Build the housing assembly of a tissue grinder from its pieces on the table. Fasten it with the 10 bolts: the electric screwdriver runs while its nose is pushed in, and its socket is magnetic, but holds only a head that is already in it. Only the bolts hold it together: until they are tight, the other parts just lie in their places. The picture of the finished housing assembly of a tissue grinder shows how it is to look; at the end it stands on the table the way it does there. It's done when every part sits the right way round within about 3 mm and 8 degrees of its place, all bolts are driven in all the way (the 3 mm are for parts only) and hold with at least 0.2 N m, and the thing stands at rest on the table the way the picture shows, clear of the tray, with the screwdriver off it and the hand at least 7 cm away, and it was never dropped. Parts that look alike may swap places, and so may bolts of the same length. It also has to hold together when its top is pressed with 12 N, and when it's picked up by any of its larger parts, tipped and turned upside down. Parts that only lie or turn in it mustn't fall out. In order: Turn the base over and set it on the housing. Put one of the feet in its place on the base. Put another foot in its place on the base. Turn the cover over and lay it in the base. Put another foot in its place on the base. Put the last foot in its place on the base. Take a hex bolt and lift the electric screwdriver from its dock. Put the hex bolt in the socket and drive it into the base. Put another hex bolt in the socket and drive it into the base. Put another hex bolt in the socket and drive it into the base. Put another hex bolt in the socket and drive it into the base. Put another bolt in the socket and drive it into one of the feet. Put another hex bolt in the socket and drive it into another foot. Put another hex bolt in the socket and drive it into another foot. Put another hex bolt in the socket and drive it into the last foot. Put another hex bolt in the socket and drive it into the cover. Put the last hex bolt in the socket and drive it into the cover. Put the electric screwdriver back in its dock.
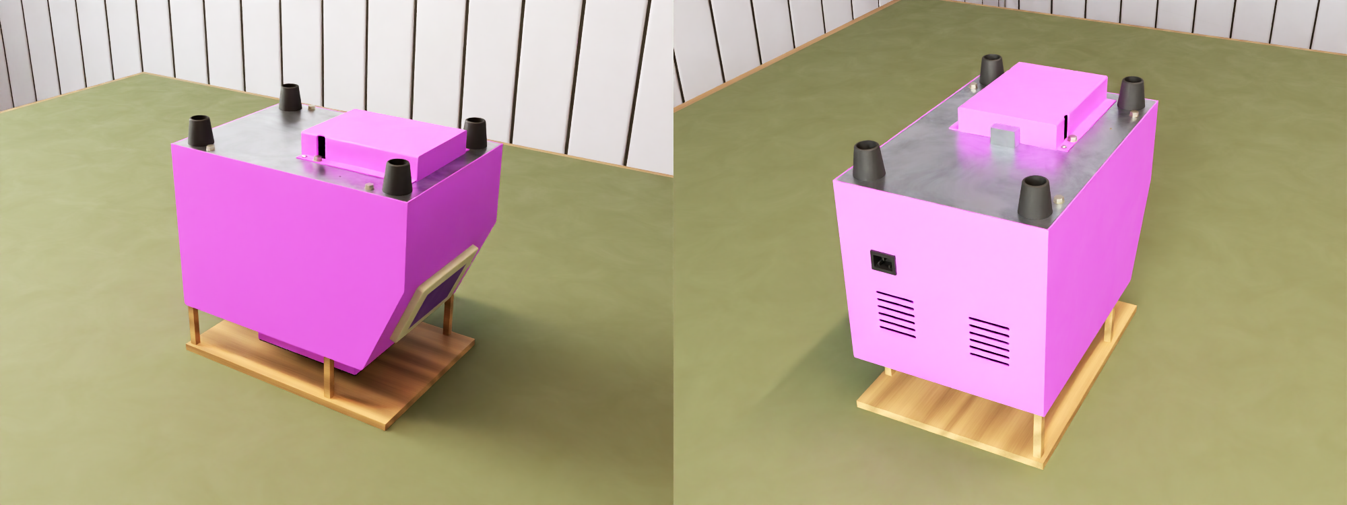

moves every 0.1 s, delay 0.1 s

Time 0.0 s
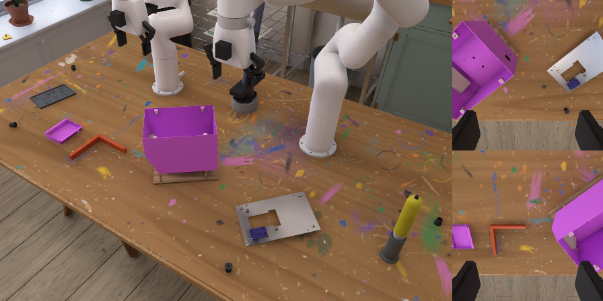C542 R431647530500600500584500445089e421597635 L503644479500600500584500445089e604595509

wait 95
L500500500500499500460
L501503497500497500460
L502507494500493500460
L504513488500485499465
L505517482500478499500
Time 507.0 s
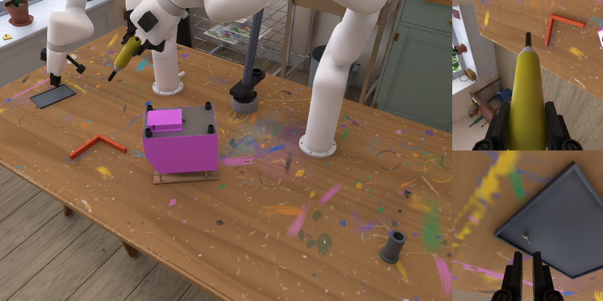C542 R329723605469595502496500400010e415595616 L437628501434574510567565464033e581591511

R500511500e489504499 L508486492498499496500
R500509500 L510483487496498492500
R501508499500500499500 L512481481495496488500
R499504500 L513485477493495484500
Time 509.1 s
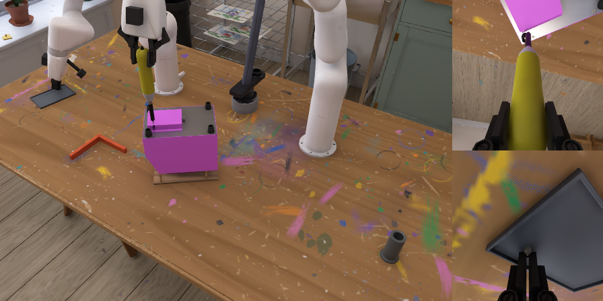C542 R329727604469595501497500400001e411596616 L447626478490597478595502469033e553594517

hold
hold
hold
hold
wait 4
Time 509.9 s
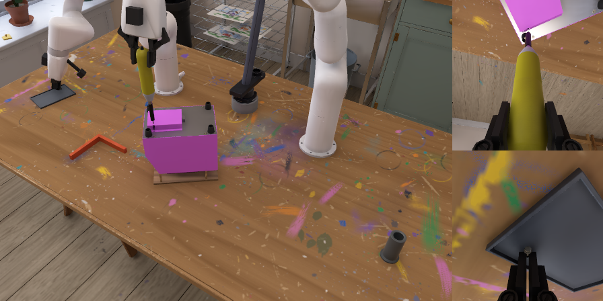C542 R329727604469595501497500400001e411596616 L447626478490597478595502469033e553594517

hold
hold
hold
hold
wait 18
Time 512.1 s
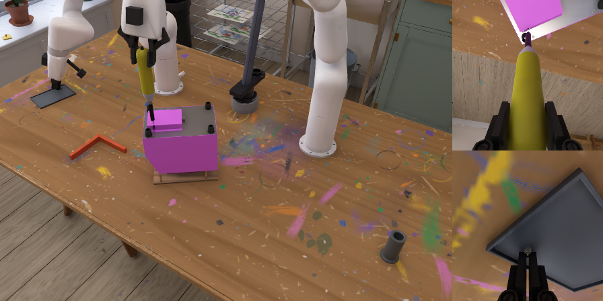C542 R329727604469595501497500400001e411596616 L447626478490597478595502469033e553594517

hold
hold
hold
hold
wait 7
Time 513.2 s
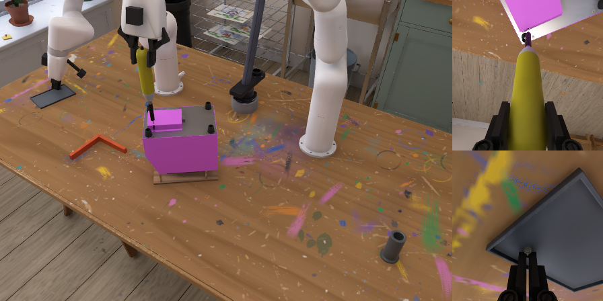C542 R329727604469595501497500400001e411596616 L447626478490597478595502469033e553594517

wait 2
R502502502 L500500500
R502500502 L500503500
R502496501 L500507500
R501491499500500500500 L500510500
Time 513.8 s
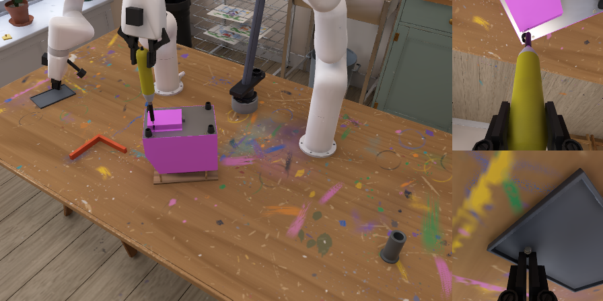C542 R329727605470595501496500400001e411596616 L447627478490597478595502469033e553594517

R500484497499501500500 L500510501
R501479496499501499500 L500508502
R502473490499502498500 L500506501
R504470483498503496500 L500504500
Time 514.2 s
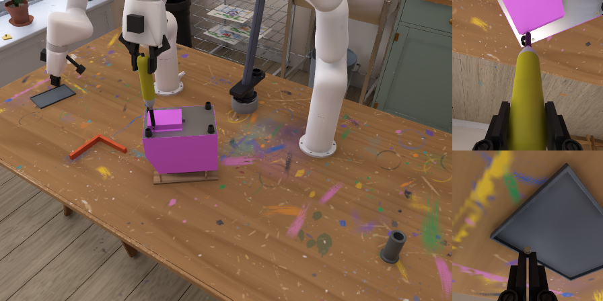C542 R329721604470595501495499400001e417594615 L447631478490597478595502469033e555594517

R503466475497503494500 L500503499
R500462469496504493500 L500504500
R497461464495505492500 L500505500
R495461462495505491500 L499506500
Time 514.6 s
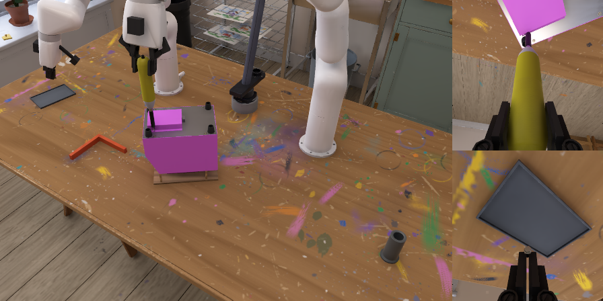C542 R330707595477597498491496401001e429591606 L447632478490597478595503469033e555594517

R493462461495505491500 L499505500
R492464460496505491500
R491467461496505491500
R491468462496505491500
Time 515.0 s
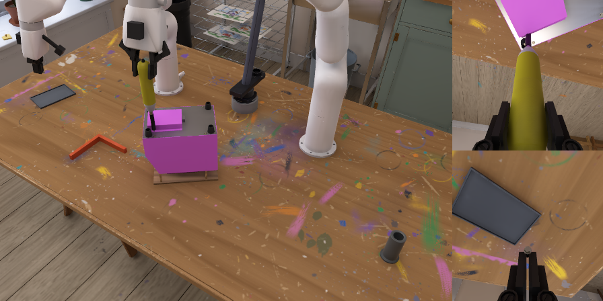C542 R328692578488599493483491402001e431591604 L447635478491597478595502469033e555594517

R493469461496505491500
R496468458496506491500
R501469458497505491500
R506470459497505490500
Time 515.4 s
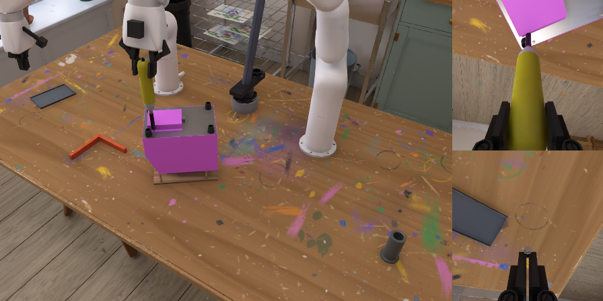C542 R326679562499599487475488404001e423592607 L447634478490597478595502469033e555594517

R514474462497505491500
R522477464497506491500
R532484468497505491500
R538493474497505490500
